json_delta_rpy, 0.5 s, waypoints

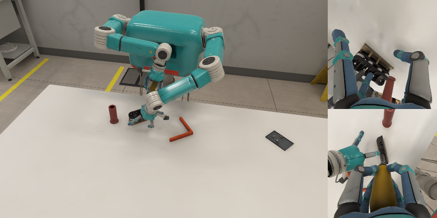R 378 25 955, 13 -25 -96, -96 22 -18, 28, tips 0 -19 123, 21 0 122, 0 22 122, -21 0 122. L 444 18 813, -33 -32 -89, 64 62 -46, 68, tips 0 41 121, 92 0 112, 0 -41 121, -96 0 109. Base. Camera 1302 339 1649, -74 -20 -64, -27 96 2

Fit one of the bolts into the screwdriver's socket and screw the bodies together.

{"right": {"position": {"x": -1.0, "y": 1.0, "z": -2.2}, "rotation": {"roll": -0.8, "pitch": 1.2, "yaw": 5.5}, "grip": 0.11, "thumb": {"thumb_x": 1.0, "thumb_y": 24.9, "thumb_z": -15.0}, "index": {"index_x": -35.0, "index_y": -1.0, "index_z": -25.0}, "middle": {"middle_x": 4.0, "middle_y": -34.0, "middle_z": -23.0}, "ring": {"ring_x": 34.0, "ring_y": -1.0, "ring_z": -24.0}}, "left": {"position": {"x": -0.1, "y": -0.1, "z": 0.1}, "thumb": {"thumb_x": 0.0, "thumb_y": -0.8, "thumb_z": -0.1}, "index": {"index_x": 3.8, "index_y": 0.0, "index_z": -3.8}, "middle": {"middle_x": 0.0, "middle_y": 0.1, "middle_z": 0.1}, "ring": {"ring_x": 0.5, "ring_y": 0.0, "ring_z": 0.2}}}
